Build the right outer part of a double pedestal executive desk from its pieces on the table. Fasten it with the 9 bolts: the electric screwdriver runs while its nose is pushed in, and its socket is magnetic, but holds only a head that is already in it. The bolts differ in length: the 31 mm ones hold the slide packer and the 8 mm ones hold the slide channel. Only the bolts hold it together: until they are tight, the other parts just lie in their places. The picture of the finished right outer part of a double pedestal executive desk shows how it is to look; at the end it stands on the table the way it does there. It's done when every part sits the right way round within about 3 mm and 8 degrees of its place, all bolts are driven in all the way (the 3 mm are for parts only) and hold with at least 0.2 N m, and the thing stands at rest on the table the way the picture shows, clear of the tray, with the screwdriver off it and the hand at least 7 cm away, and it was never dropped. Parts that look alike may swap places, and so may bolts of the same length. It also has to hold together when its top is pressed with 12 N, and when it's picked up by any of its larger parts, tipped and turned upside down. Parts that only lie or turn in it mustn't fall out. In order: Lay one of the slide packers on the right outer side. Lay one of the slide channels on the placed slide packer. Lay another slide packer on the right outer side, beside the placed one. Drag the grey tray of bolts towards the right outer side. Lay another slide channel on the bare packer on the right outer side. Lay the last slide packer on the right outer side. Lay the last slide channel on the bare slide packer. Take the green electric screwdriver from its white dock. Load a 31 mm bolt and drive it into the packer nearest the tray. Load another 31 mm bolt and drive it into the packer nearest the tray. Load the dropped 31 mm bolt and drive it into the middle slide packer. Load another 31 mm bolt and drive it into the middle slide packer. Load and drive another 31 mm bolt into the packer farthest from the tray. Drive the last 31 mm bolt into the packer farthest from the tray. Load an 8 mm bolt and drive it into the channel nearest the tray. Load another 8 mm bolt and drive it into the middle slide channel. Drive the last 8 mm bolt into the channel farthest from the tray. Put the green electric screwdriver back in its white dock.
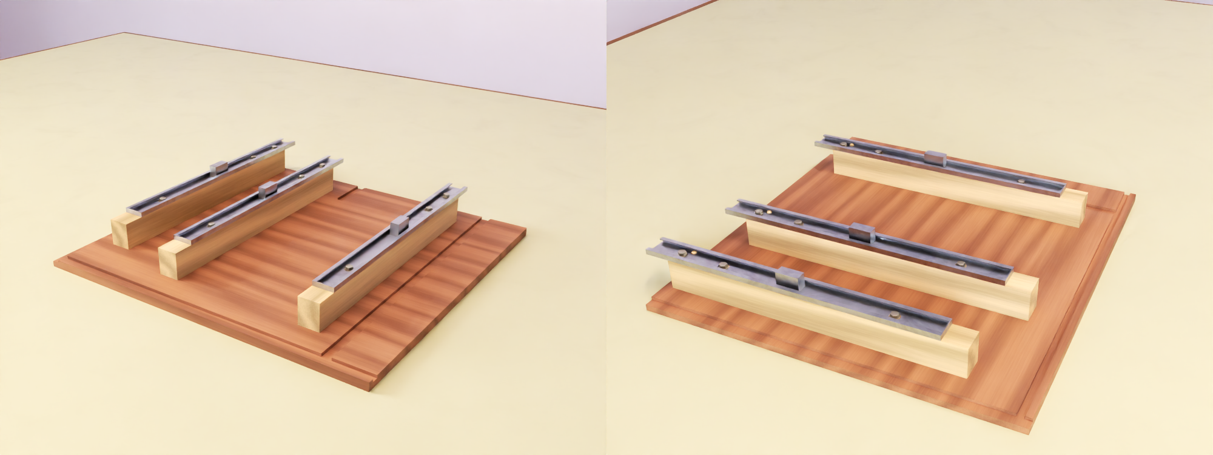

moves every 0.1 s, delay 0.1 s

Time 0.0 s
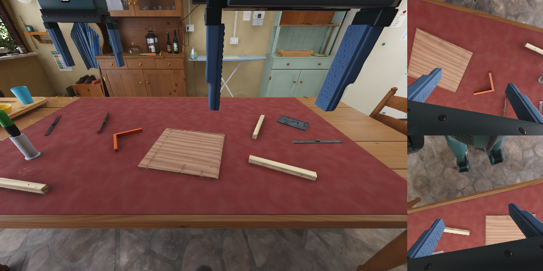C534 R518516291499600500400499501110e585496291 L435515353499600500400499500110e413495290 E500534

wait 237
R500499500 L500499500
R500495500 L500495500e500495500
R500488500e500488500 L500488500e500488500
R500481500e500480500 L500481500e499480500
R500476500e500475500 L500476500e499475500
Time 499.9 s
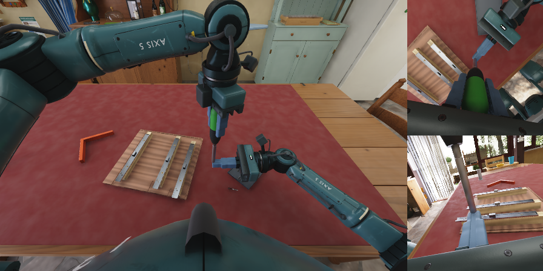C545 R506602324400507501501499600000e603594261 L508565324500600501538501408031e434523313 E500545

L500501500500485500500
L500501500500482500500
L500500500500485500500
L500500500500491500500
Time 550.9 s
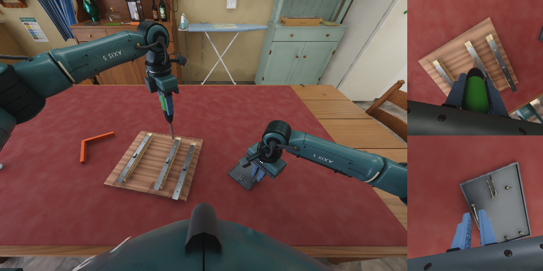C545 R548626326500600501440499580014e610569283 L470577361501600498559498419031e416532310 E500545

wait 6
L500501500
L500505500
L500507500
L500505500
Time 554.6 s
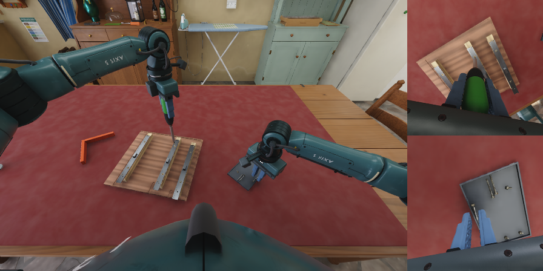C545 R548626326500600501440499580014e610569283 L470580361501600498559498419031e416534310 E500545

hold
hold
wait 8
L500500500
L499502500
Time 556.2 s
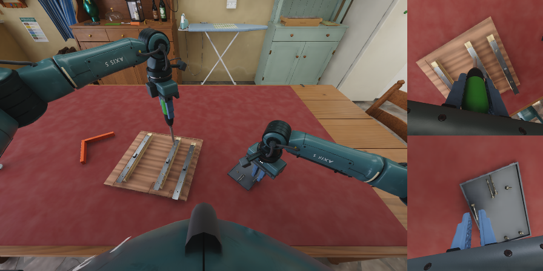C545 R548626326500600501440499580014e610569283 L470582361501600498559498419031e416534310 E500545

hold
hold
hold
Le500504500
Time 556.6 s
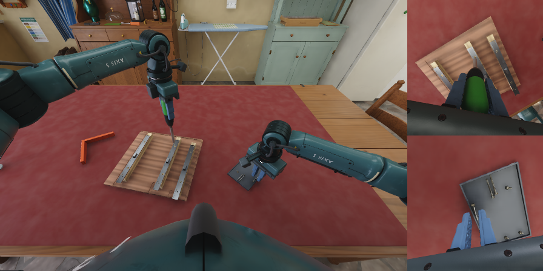C545 R548626326500600501440499580014e610569283 L470582361501600498559498419031e416534310 E500545

hold
L500502500
L501505500
L500506500
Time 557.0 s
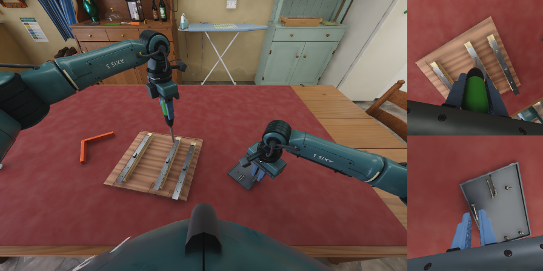C545 R548626326500600501440499580014e610569283 L470583361501600498559498419031e416536310 E500545

L500506500
L500506499
L500506499
L500505500
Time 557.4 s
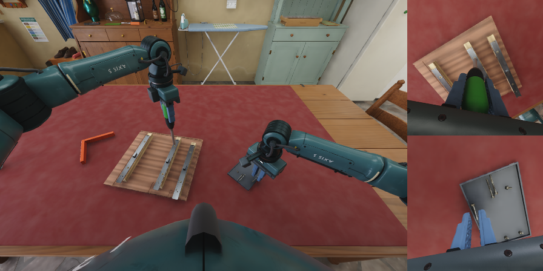C545 R548626326500600501440499580014e610569283 L470586361501600499559498419031e415537310 E500545

L500505500
L500506500
L500506500
L500508500
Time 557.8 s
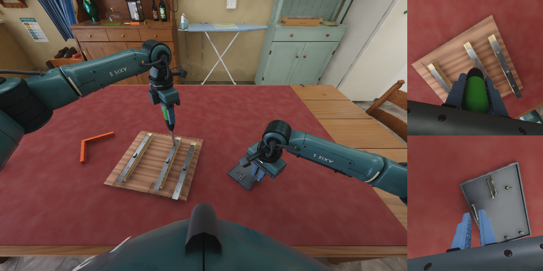C545 R548626326500600501440499580014e610569283 L470588362501600499559498419031e415538310 E500545

hold
hold
hold
hold
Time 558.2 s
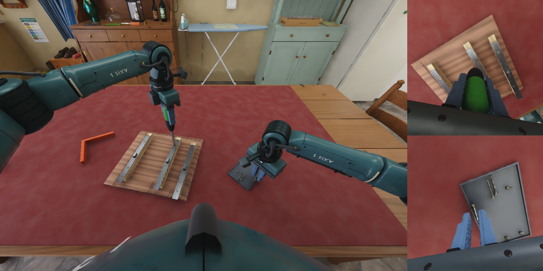C545 R548626326500600501440499580014e610569283 L470588362501600498559498419031e416538310 E500545

hold
hold
L500506500
hold
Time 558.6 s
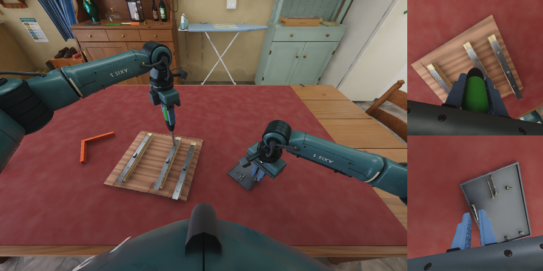C545 R548626326500600501440499580014e610569283 L470588362501600498559498419031e416538310 E500545

L500506500
L500506500
hold
L500507500
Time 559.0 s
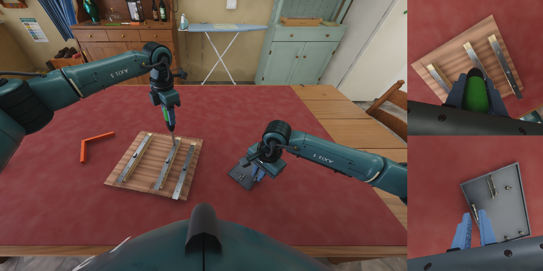C545 R548626326500600501440499580014e610569283 L470588362501600498559498419031e416539310 E500545

hold
hold
hold
hold
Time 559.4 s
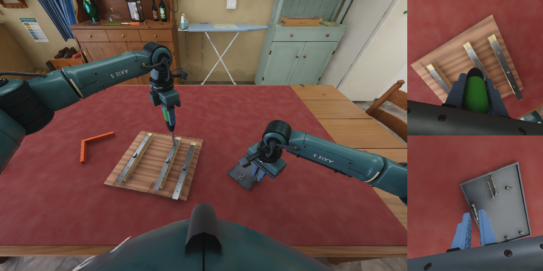C545 R548626326500600501440499580014e610569283 L470589362501600498559498419031e416539310 E500545

hold
L499507500
hold
hold
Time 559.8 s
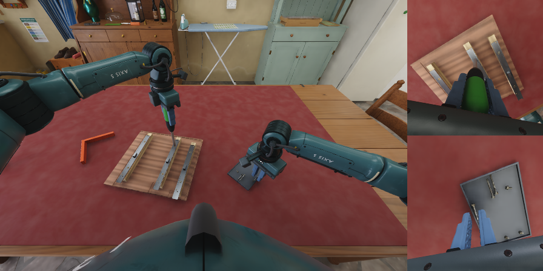C545 R548626326500600501440499580014e610569283 L470589362501600499559498419031e415539310 E500545

L500506500
hold
L500507500
hold
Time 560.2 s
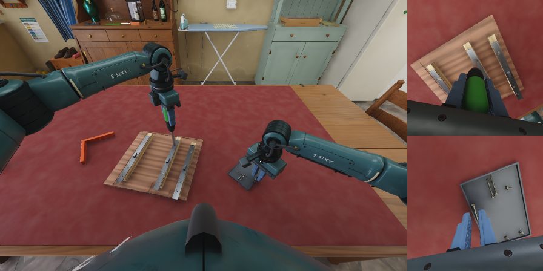C545 R548626326500600501440499580014e610569283 L470589362501600499559498419031e415539310 E500545

hold
hold
hold
hold
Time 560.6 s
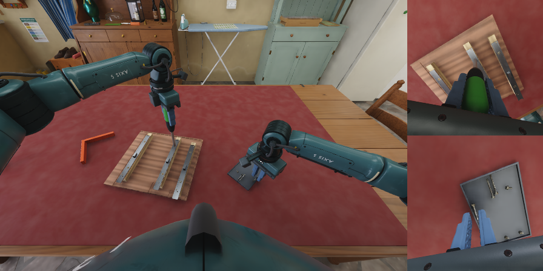C545 R548626326500600501440499580014e610569283 L470589362501600499559498419031e415539310 E500545

hold
hold
hold
L500507500
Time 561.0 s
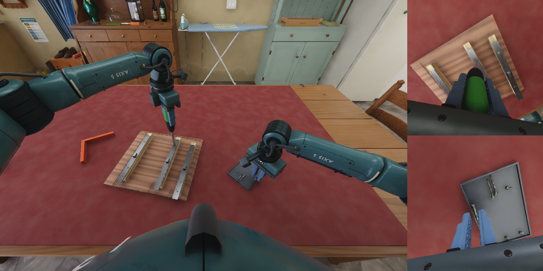C545 R548626326500600501440499580014e610569283 L470589362501600499559498419031e416539310 E500545

hold
hold
hold
hold
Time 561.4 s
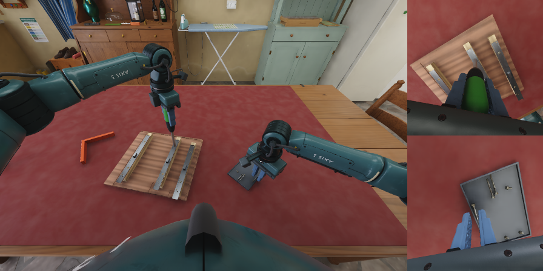C545 R548626326500600501440499580014e610569283 L470589362501600499559498419031e416539310 E500545

hold
hold
hold
hold
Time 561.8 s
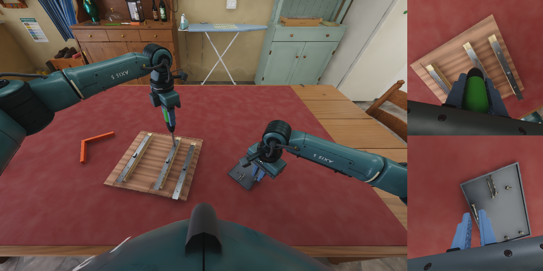C545 R548626326500600501440499580014e610569283 L470590362501600499559498419031e416539310 E500545

R500501501500500500497 L499507500
R498503500500500500507
R496506498
R496508497
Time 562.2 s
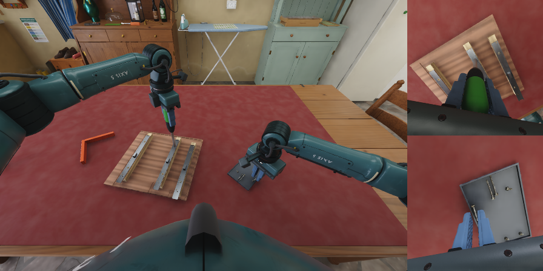C545 R547627326500600501440499580011e610570283 L470590362501600499559498419031e415539310 E500545

R497507498 L500506500
R498505499
L500507500
hold
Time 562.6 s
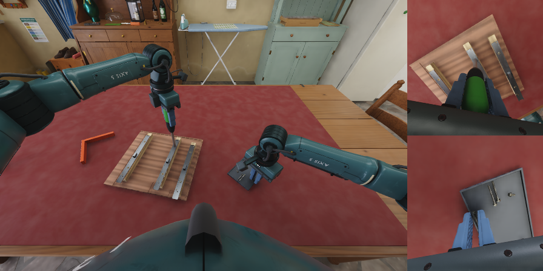C545 R546629325500600501440499580011e609571283 L470590362501600499560498420031e415539310 E500545

hold
hold
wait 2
R501501501
R501501501500500500497
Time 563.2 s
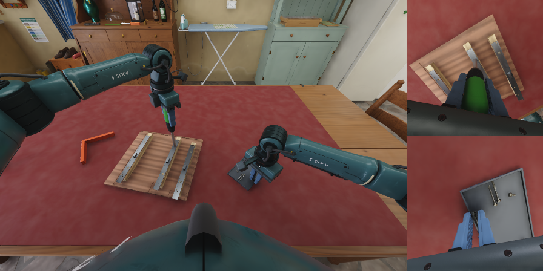C545 R547629325500600501440499580011e609571283 L470590362501600499559498419031e415539310 E500545

R501501501500500500504
hold
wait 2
R498501502
R496502504
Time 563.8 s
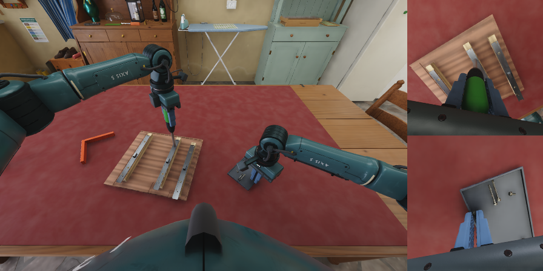C545 R547629326500600502440499580007e609571283 L470590362501600499559498419031e415539310 E500545

R495502505
R494501506
R494502506
R495502506500500500514
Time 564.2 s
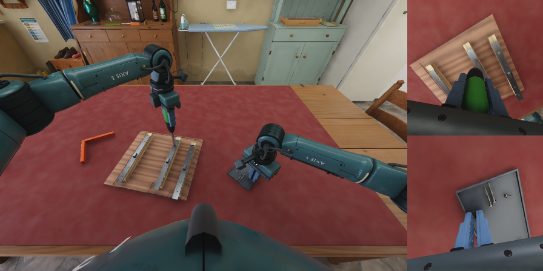C545 R545630328500600501440499580007e607571285 L470590362501600499559498419031e415539310 E500545

R497501504500500500503
hold
R503499503
R505498505
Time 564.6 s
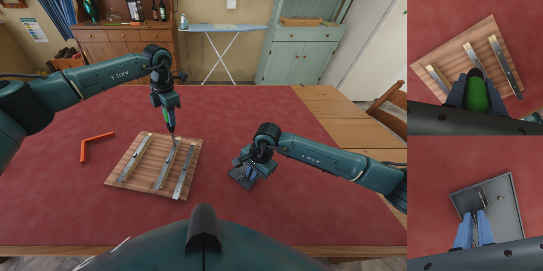C545 R544630329500600501440499580010e606571286 L470590362501600499559498419031e415539310 E500545

R504498504
hold
hold
hold
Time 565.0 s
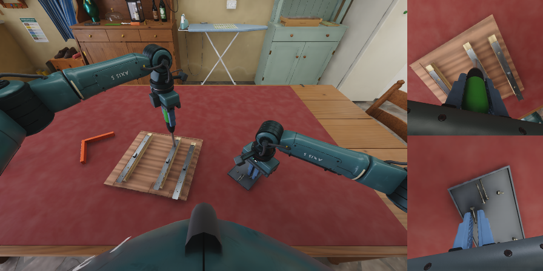C545 R545629330500600502440499580010e607571286 L470590362501600499559498419031e415539310 E500545

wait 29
R500501501500500500503
R500501500499501500503
R500501498499503501503
R500500498499503501495
hold
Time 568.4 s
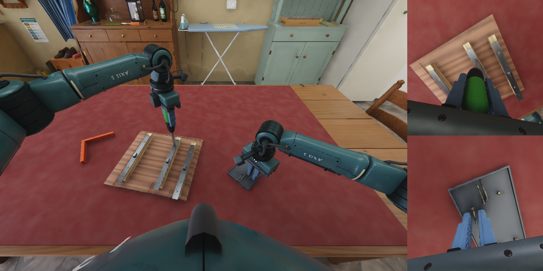C545 R545629329499600501442499582013e607571285 L470590362501600499559498419031e415539310 E500545

hold
hold
hold
hold
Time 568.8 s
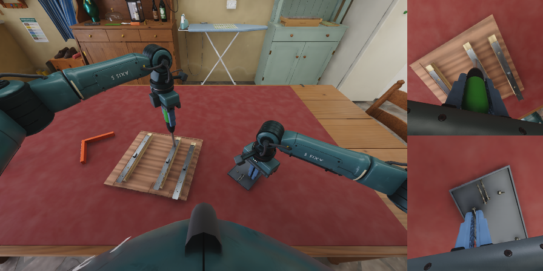C545 R545629329499600500443499582006e607571285 L470590362501600499559498419031e415539310 E500545

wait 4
R500503501500501499500
R500507501
R499507500
R499505500
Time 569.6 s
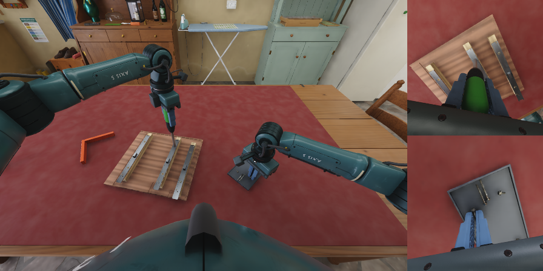C545 R545631329500600500443500582006e606572286 L470590362501600499559498419031e415539310 E500545

hold
R499504500500500500500
R499503500
R499503500500500500495
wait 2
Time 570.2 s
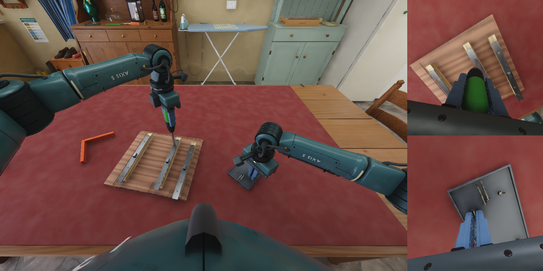C545 R545631329500600501443500582002e606572286 L470590362501600499559499419031e415539310 E500545

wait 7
L499506501
L499503501
L500500500
L500498500
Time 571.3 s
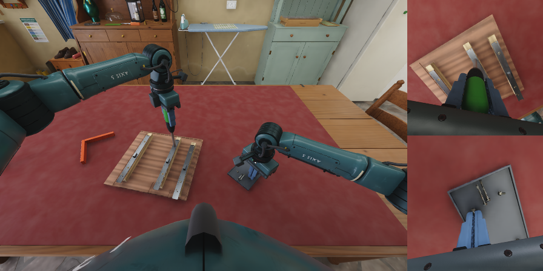C545 R545630329500600501443500582002e606572286 L470589362501600499559498419031e415539310 E500545

L500497500
L499496500
L500494500
R500502500 L500494500
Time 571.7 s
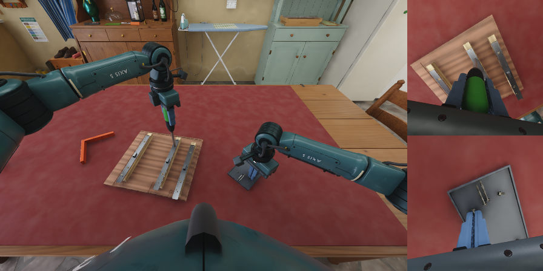C545 R545630329500600500443500582002e606572285 L470588361501600499559498419031e415538310 E500545

hold
hold
hold
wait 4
Le500505500
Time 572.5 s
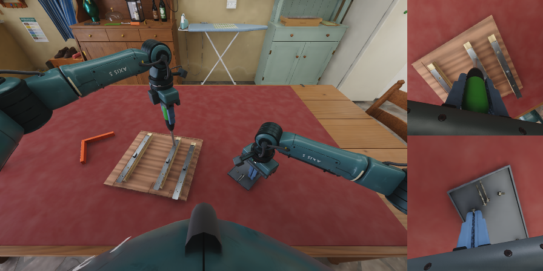C545 R545630329500600501443500582002e606572285 L470587361501600499559498419031e415538310 E500545

Re501498502
hold
hold
L500500500
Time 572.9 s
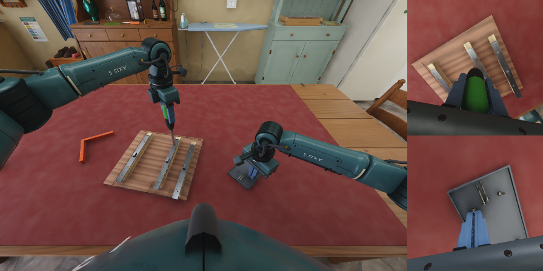C545 R545630329500600501443500582002e607570286 L470587361501600498559498419031e415538310 E500545

hold
hold
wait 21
R500501500 L500498500
R500498500 L500495500
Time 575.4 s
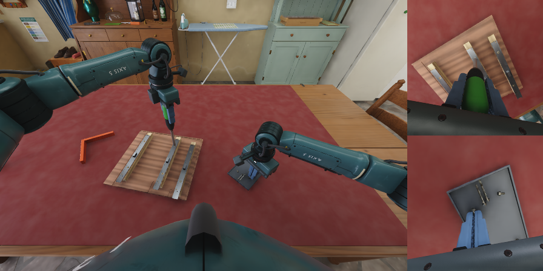C545 R545630329500600501443500582002e607570286 L470586361501600498559498419031e415538310 E500545

R499493500500500501500 L501489499500498500500
R498487499500501504500 L503481497500496500500
R496483499500503508500 L506474494500494500500
R492480499499505513500 L510468490500491500500
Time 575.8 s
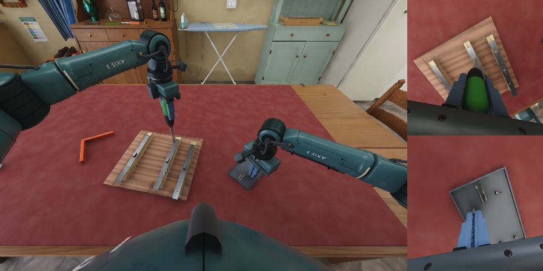C545 R544625329494600501445496584002e609569285 L471579360501600499564498423031e416534310 E500545

R488479498498507517500 L514466486500488501500
R484480498498509522500 L519467482500486501500
R481482498497509525500 L523470479500485500500e508480500
R479483498496509525500 L525475476500484500500
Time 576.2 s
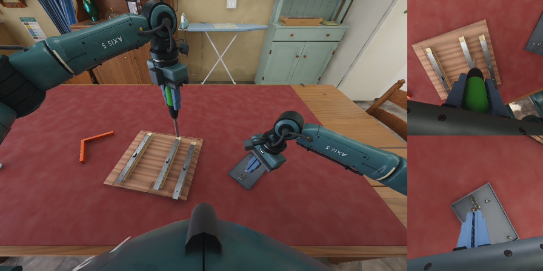C545 R537616328463593500459484590002e614568279 L479565352501600499578499438031e419526310 E500545

R477484498495509525500 L527480473500484500500e511483500
R476487497495509525500 L529484472500485500500e511477499
R475489497494508525500 L530487471500485500500
R475490497493507525500 L530489470500484500500
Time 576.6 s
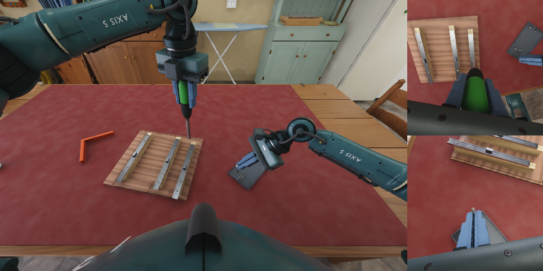C545 R527610327431572500479479595002e616573272 L492558340501600500591499458031e424518310 E500545

R475491497492507525500 L530493471500485500500
R475491497492506525500 L528494473500486500500
R476492497492505526500 L524497476500488500500
R475493496491504526500 L519502482500491500500
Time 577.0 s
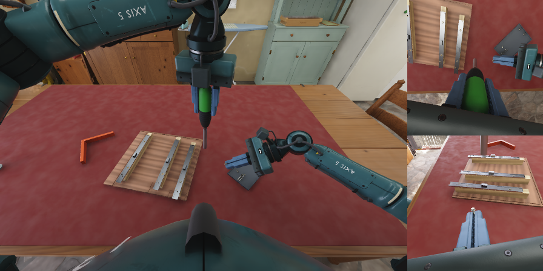C545 R515606326409541500494486599002e612582267 L504556328500600500598500478031e432515311 E500545

R478494497491503523500 L512506488500494500500
R482494498493502519500 L506508493500497500500
R487495498494502515500 L503508497
R492497499496501510500 L501507500500499500500
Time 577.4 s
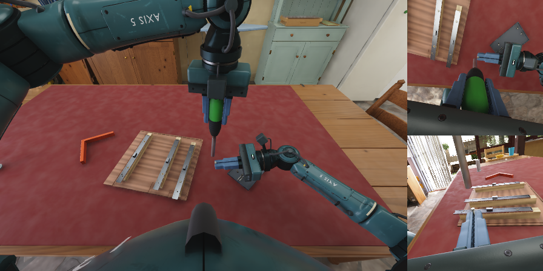C545 R507604325401512501501497600002e605592262 L508559324500600501599500484031e434516311 E500545

R495498499498500505500 L500504500
hold
hold
hold
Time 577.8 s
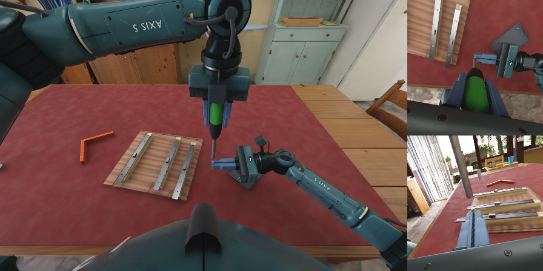C545 R506603324400507501501499600002e603594262 L508560325500600501599500485031e434516311 E500545

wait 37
L500501500
L500506500
L500510499
L500508499
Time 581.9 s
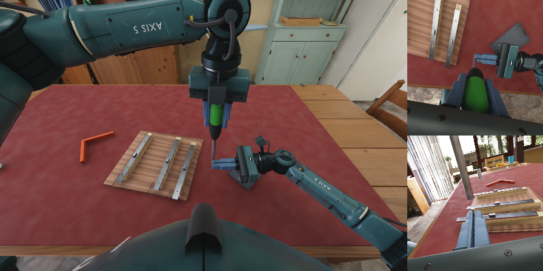C545 R506603324400507501501499600002e603594262 L507562324500600501599500485031e434518312 E500545

L500505500
hold
hold
hold
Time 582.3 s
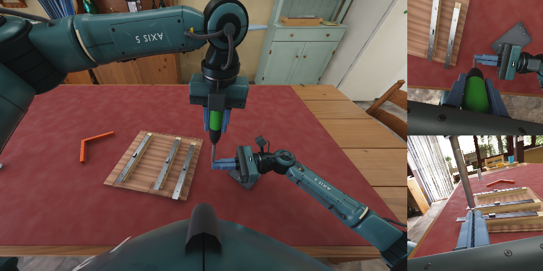C545 R506603324400507501501499600002e603594262 L507564324500600501599500485031e434518312 E500545

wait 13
L500500499
L500501499
L500501500
L500501500
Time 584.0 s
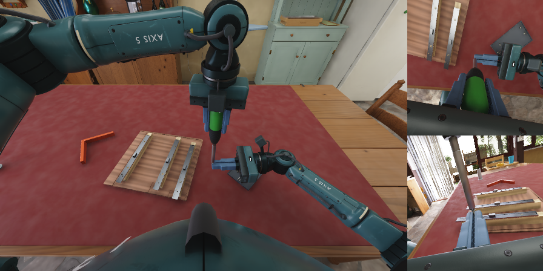C545 R506603324400507501501499600002e603594262 L508565324500600501599500485031e434519312 E500545

L500501500
L500502500500501500500
L500502500500505500500
R500499500 L500502500500510500500
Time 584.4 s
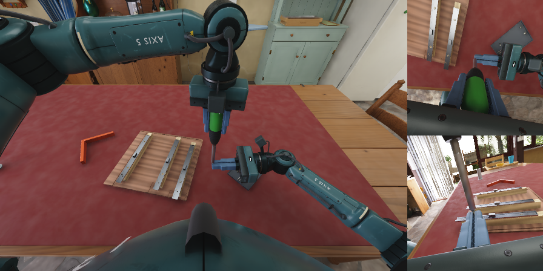C545 R506604324400508501501499600002e603594262 L508566324500600501598500482031e434519312 E500545

L500501500500512500500
L500501500500512500500
L501500499500513500500
L501500499500513500500
